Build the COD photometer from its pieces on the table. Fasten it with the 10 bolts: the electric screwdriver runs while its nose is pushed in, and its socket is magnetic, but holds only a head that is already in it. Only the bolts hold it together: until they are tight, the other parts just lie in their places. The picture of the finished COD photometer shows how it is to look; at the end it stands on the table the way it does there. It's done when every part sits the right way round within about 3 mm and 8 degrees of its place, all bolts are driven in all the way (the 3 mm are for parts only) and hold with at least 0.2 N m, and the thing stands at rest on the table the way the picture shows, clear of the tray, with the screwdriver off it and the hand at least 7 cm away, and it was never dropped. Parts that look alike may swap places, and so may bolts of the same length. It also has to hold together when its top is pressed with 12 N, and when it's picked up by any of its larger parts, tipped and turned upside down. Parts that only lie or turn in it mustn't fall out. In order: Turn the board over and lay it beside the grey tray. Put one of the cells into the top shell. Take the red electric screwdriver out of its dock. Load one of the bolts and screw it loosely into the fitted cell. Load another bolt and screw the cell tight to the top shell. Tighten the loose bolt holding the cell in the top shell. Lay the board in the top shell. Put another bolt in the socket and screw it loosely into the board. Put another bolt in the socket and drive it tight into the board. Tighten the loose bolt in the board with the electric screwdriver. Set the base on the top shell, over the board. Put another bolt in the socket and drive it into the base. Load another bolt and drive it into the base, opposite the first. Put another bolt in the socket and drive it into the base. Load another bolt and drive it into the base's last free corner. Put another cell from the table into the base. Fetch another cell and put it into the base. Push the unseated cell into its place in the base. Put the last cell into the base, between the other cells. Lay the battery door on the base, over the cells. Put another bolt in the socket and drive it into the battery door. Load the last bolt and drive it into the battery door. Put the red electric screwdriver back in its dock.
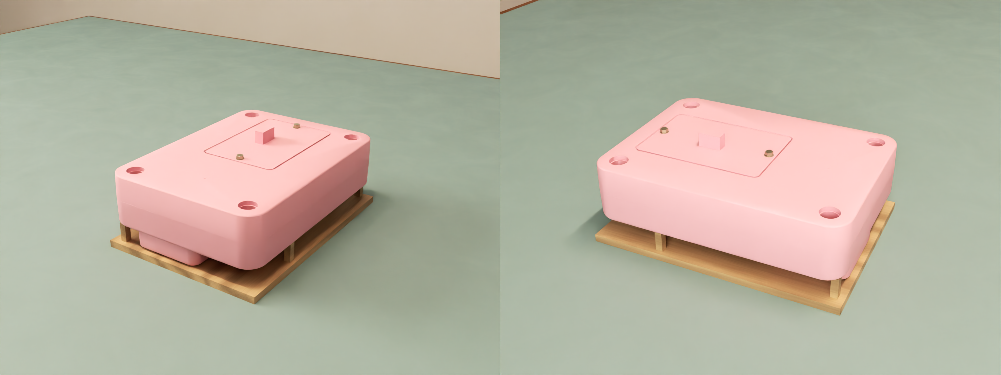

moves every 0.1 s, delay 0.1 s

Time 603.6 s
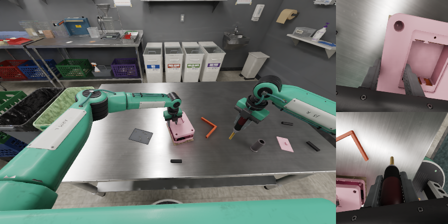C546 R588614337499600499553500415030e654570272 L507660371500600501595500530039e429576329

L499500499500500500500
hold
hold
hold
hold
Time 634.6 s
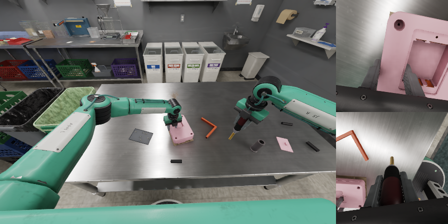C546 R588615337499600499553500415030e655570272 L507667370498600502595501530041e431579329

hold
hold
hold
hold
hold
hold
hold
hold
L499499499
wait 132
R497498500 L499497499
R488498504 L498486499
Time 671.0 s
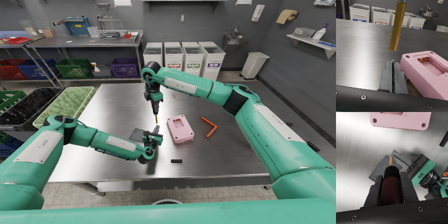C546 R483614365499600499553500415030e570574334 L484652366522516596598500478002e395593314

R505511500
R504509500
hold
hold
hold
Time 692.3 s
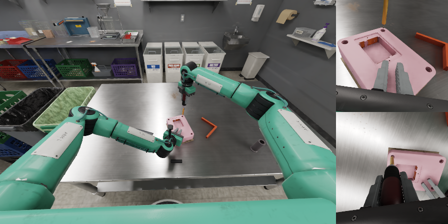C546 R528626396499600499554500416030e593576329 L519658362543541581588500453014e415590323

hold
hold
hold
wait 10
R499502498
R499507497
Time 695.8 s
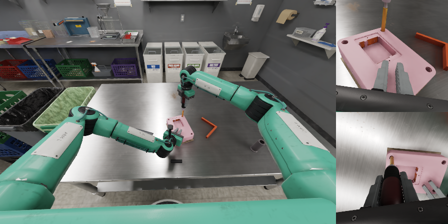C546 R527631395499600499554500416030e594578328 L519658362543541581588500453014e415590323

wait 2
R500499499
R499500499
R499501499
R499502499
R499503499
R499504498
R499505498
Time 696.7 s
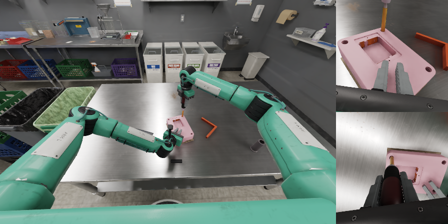C546 R527631395500600499554500416030e593578329 L519658362543541581588500453014e415590324

R500498499500500500500
hold
hold
hold
R499498498
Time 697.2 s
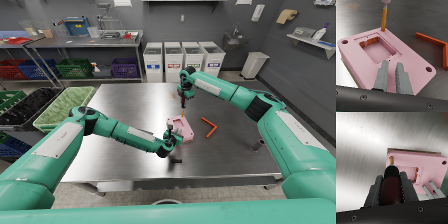C546 R527631395500600499554500416030e593578328 L519658362543541581588500453014e415590323

hold
hold
hold
R499497498500500501500
R499495498
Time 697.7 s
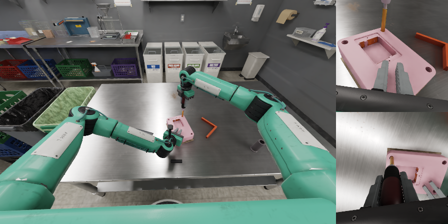C546 R527631395500600500553500415030e593578328 L519658362543541581588500453014e415590323

R498494498499500501500
hold
hold
hold
hold
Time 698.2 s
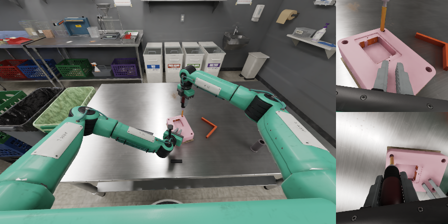C546 R527630394499600499553499416030e593578329 L519658362543541581588500453014e415590323

hold
hold
R500498499501500500500
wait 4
R501499499
R502499500
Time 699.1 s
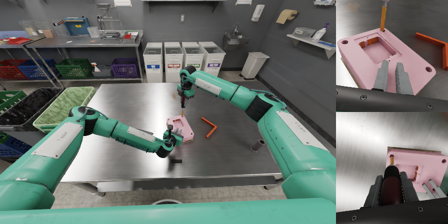C546 R527630395499600499553500416030e593578328 L519658362543541581588500453014e415590323

hold
hold
R500498499
hold
hold
hold
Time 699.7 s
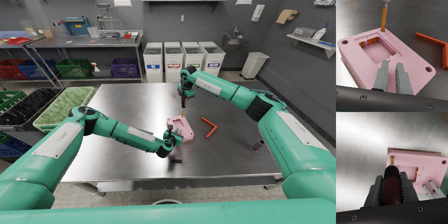C546 R528630395499600499554500416030e594578328 L519658362543541581588500453014e415590323

hold
hold
hold
R500500498
R500501498
R499502499
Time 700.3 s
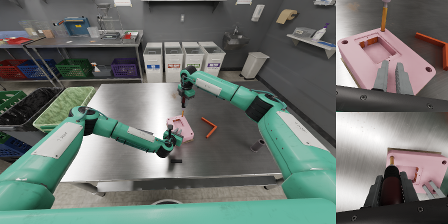C546 R528631395499600499553500415030e594578328 L519658362543541581588500453014e415590323

R499501499
R499500499
R499499500
R498498499
R498497498
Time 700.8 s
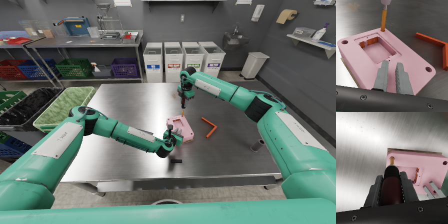C546 R527632395499600499553500416030e593579329 L519658362543541581588500453014e415590323

R498497496
R499498496
R500499497
R502499498
R502498499
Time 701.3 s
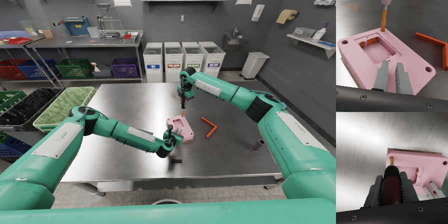C546 R527632394499600500554501416030e594579328 L519658362543541581588500453014e415590323

R502498500
R501498501
R499499501
R498498500
R497498500
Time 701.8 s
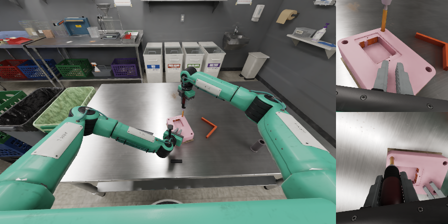C546 R528632395499600499554500416030e593579328 L519658362543541581588500453014e415590323

R498498499
R499498498
R500499498
R500500498
R500501498
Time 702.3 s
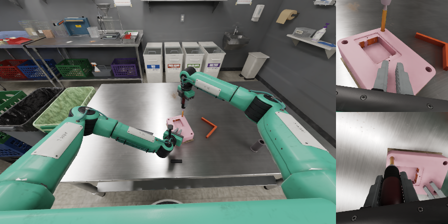C546 R527633395499600499553500416030e593579328 L519658362543541581588500453014e415590323

R500501498
R500501498
R500501498
R499502497
R498502497
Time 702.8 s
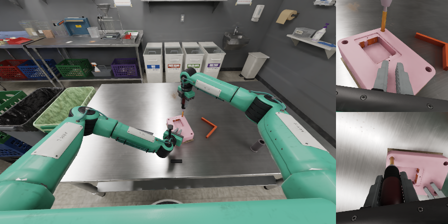C546 R528633395499600500553501415030e594579328 L519658362543541581588500453014e415590324

R499502497
R500501497
R502501497
R502501498
R502501499
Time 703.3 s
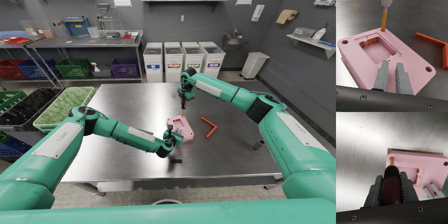C546 R528633395498600501553502415030e595579328 L519658362543541581588500453014e415590324

R501501501
R499501501
R498502501
R497501500
R497501499
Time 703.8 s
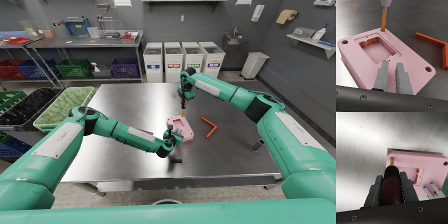C546 R527633395499600499553499415030e593579329 L519657362543541581588500453014e415590324

R498501497
hold
R500501497
R501500498
hold
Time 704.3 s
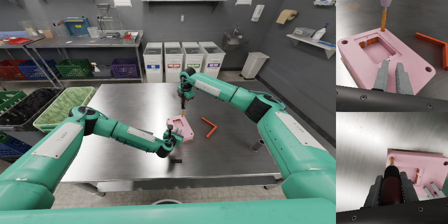C546 R527633395499600500553501415030e594579328 L519658362543541581588500453014e415590324

hold
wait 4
R500501499
R500503499
R500505499
hold
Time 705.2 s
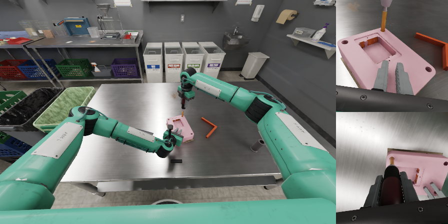C546 R528633395499600500553500416030e594579328 L519657362543541581588500453014e415590324

hold
R500503499
hold
hold
hold
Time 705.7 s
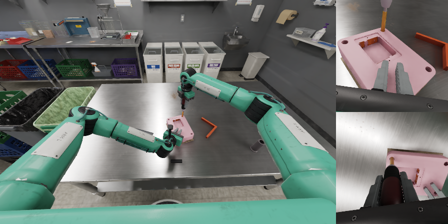C546 R528634395499600499554500416030e593580329 L519658362543541581588500453014e415590324

hold
hold
hold
hold
hold
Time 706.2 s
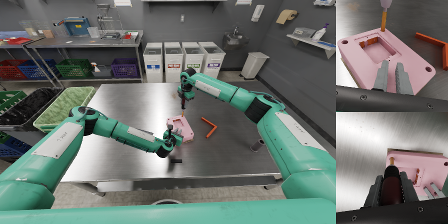C546 R528634395499600499554500416030e593580328 L519658362543541581588500453014e415590324

hold
hold
hold
hold
hold
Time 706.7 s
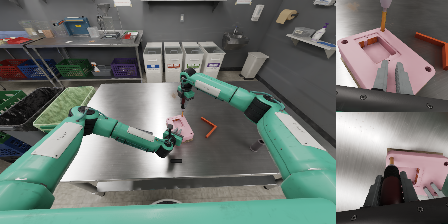C546 R528634395499600499554500416030e593580328 L519657362543541581588500453014e415590324

hold
hold
hold
hold
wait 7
R500503498
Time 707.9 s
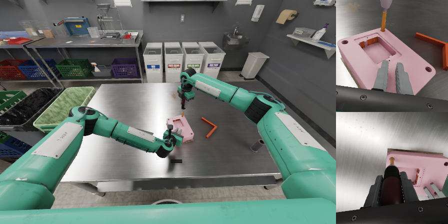C546 R528634395499600499554500416030e593580328 L519657362543541581588500453014e415590324

R500504498
R500504499
R500504499
R500504499
R500505499
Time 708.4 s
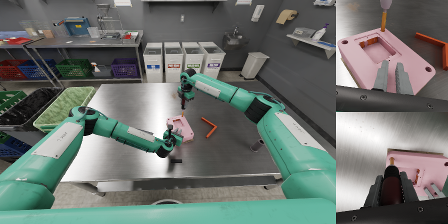C546 R528634395499600500554500416030e593580328 L519657362543541581588500453014e415590324

hold
hold
R500504498
R500505498
hold
